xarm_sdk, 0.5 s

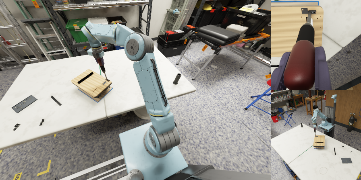R 617 194 286, -3 -2 -100, -64 -76 3, 34. Base. Camera 11 159 673, 59 -21 -78, -34 -94 0
arm.set_servo_cartesian([616.9, 193.7, 286.4, 178.3, 0.6, -40.2])
arm.set_gripper_position(398)
base.move(0.0, 0.0, 0.0)

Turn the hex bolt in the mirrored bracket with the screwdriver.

arm.set_servo_cartesian([617.8, 193.3, 285.4, 178.8, 0.6, -40.0])
arm.set_gripper_position(295)
